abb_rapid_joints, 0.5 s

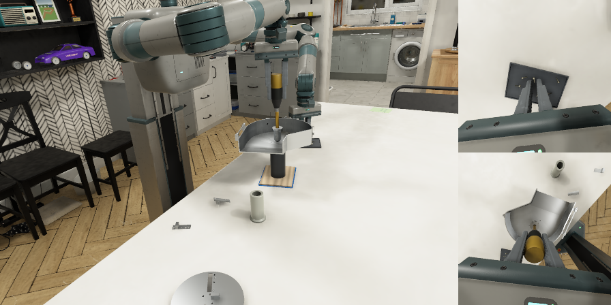R joints 95 21 -85 115 -84 94 -24, 494 -24 302, 0 1 -100, -89 -46 -1, 36. L joints 78 52 -113 117 -113 66 27, 478 285 15, 0 0 -100, -70 -71 0, 12. Torso joints 742. Base. Camera 925 -927 563, -52 74 -42, 83 55 -8
T_ROB_R: MoveAbsJ [94.6,21.2,-84.8,114.8,-83.7,94.0,-23.6], vmax, fine, tool0;
T_ROB_R: g_MoveTo 36.2;
T_ROB_L: MoveAbsJ [78.3,52.2,-113.0,117.3,-113.3,65.6,27.4], vmax, fine, tool0;
T_ROB_L: g_MoveTo 12.1;
Set_torso [742.0];
Set_base [0.0,0.0,0.0];

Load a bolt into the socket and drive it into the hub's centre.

T_ROB_R: MoveAbsJ [94.5,21.2,-84.8,114.5,-83.8,94.0,-24.0], vmax, fine, tool0;
T_ROB_R: g_MoveTo 0.2;
T_ROB_L: MoveAbsJ [78.2,52.1,-113.0,117.1,-113.4,65.5,27.3], vmax, fine, tool0;
